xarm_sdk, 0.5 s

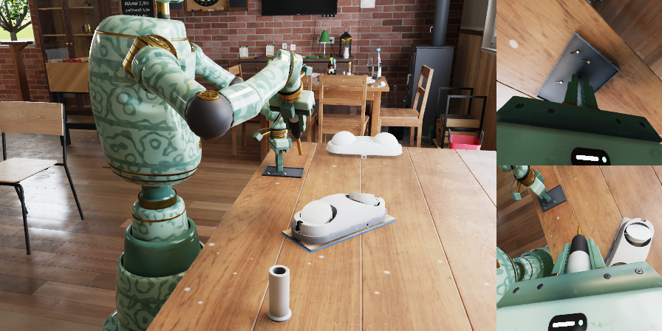R 438 -162 264, 20 54 -82, 90 -43 -6, 30. L 426 192 19, 3 0 -100, -15 99 0, 7. Base. Camera 285 -1315 542, 1 95 -32, 100 -2 -2
right.set_servo_cartesian([437.8, -161.9, 263.8, -175.8, -34.9, 62.3])
right.set_gripper_position(231)
left.set_servo_cartesian([425.6, 191.9, 18.5, -179.8, 1.8, -171.6])
left.set_gripper_position(57)
base.move(0.0, 0.0, 0.0)

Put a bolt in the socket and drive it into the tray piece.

right.set_servo_cartesian([437.7, -162.0, 264.5, -175.8, -35.0, 62.3])
right.set_gripper_position(0)
left.set_servo_cartesian([426.0, 192.7, 13.9, -179.7, 1.9, -171.6])
left.set_gripper_position(3)
base.move(0.0, 0.2, 0.0)
